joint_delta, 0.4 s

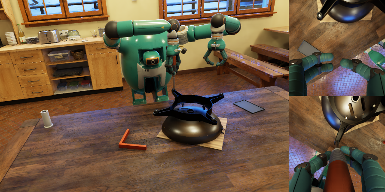R joints 122 30 -79 91 106 -87 141, 416 71 261, 2 0 -100, 59 -80 1, 18, tips 0 -19 146, 12 16 146, -12 18 146. L joints 86 83 -48 111 -78 102 -79, 438 300 268, -1 0 -100, -64 -77 0, 13, tips 0 15 129, 12 -15 131, -12 -14 130. Torso joints 446. Base. Camera 1477 -237 614, -91 11 -41, 16 98 -8

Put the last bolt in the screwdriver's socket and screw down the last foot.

R495499497502496503500485t500515494i500490496m500485494 L500500500499500500500501t500499500i500500500m500501500 B500500500
